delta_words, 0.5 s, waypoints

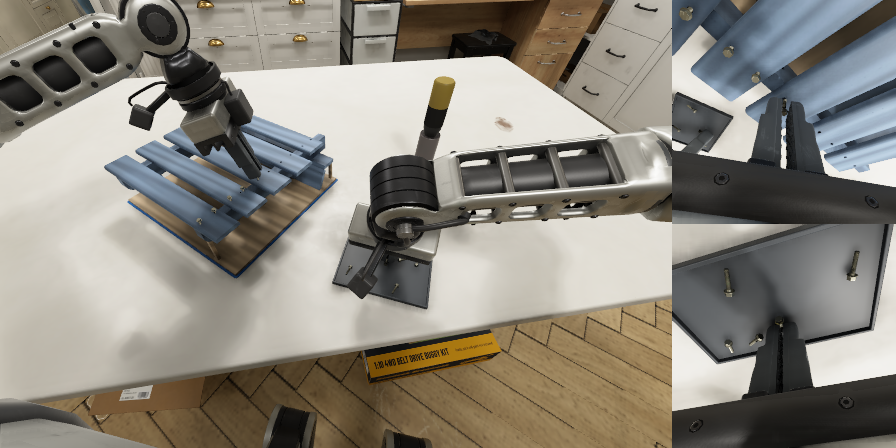R 86 387 272, 10 94 32, -95 -1 32, 2. L -135 289 373, 30 95 2, -7 0 100, 6. Base. Head 11 49. Camera 405, 0 75 66, 100 0 0

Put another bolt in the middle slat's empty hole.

R down 1 tipaway 0 close 2 L left 2 down 5 tipaway 0 close 6 B500500500
